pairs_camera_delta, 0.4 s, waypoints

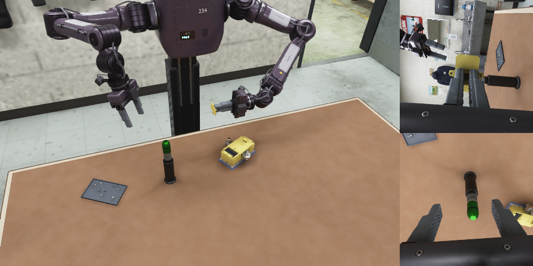R -226 -55 1116, 25 79 56, 37 -61 70, 68. L 69 -101 1308, -95 20 -23, 1 76 65, 7. Base. Camera 1736, -1 -76 -65

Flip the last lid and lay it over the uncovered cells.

R: position x=+0 y=+0 z=+0 | L: position x=+26 y=-2 z=+7 rotation rx=-4.2 ry=+2.1 rz=-1.6 grip=-7
